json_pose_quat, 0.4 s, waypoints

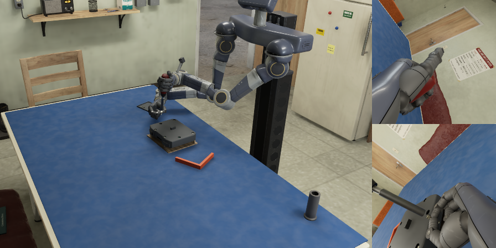R 508 -152 839, -3 100 -8, 100 3 -6, 0, tips 18 40 106, 19 52 108, 7 45 62, -10 43 56, -22 42 51. L 567 -113 1062, 96 -7 26, -9 -99 7, 0, tips 69 -93 79, 21 -46 89, 5 -35 79, -11 -29 65, -27 -39 72. Base. Camera 1361 1496 1728, -46 -76 -45, -86 51 2
{"right": {"position": [0.508, -0.152, 0.839], "rotation": [0.500, -0.528, -0.513, -0.455], "gripper": 0.000, "thumb": [0.018, 0.040, 0.106], "index": [0.019, 0.052, 0.108], "middle": [0.007, 0.045, 0.062], "ring": [-0.010, 0.043, 0.056], "little": [-0.022, 0.042, 0.051]}, "left": {"position": [0.567, -0.113, 1.062], "rotation": [0.056, 0.609, 0.002, 0.792], "gripper": 0.000, "thumb": [0.069, -0.093, 0.079], "index": [0.021, -0.046, 0.089], "middle": [0.005, -0.035, 0.079], "ring": [-0.011, -0.029, 0.065], "little": [-0.027, -0.039, 0.072]}, "base": [0.000, 0.000, 0.000]}

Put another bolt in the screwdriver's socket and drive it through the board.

{"right": {"rotation": [0.499, -0.528, -0.514, -0.456], "thumb": [0.020, 0.060, 0.091], "index": [0.024, 0.032, 0.092]}, "left": {"position": [0.566, -0.115, 1.056], "rotation": [0.057, 0.611, 0.002, 0.790], "thumb": [0.065, -0.095, 0.081], "index": [0.022, -0.045, 0.085], "middle": [0.005, -0.037, 0.073], "ring": [-0.011, -0.032, 0.061], "little": [-0.027, -0.039, 0.069]}, "base": [0.000, -0.001, 0.000]}
